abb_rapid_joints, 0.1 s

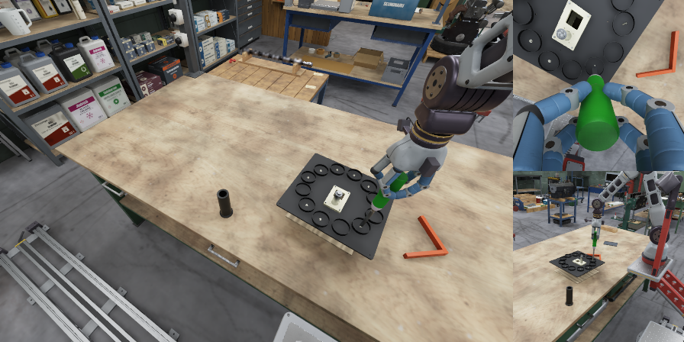R joints -16 16 123 -4 40 81, 670 108 282, 3 -4 -100, 46 -89 4, 11, tips 21 -14 144, 18 13 145, -18 4 141, -18 -5 142. Torso joints 475. Base. Head 30 48. Camera 247 229 684, 58 33 -74, 50 -87 0
MoveAbsJ [-15.8,16.1,123.0,-3.9,40.3,81.4], vmax, fine, tool0;
g_MoveTo 10.9;
Set_thumb [20.8,-14.4,143.7];
Set_index [18.4,12.5,144.6];
Set_middle [-18.4,4.4,141.2];
Set_ring [-18.4,-5.2,142.2];
Set_torso [475.0];
Set_base [0.0,0.0,0.0];
Set_head [29.7,48.0];

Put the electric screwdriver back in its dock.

MoveAbsJ [-16.8,15.2,122.5,-3.8,41.7,82.3], vmax, fine, tool0;
g_MoveTo 0.0;
Set_thumb [17.9,11.9,128.8];
Set_index [18.4,-26.0,118.3];
Set_middle [-18.4,-25.0,119.6];
Set_ring [-18.4,25.1,119.4];
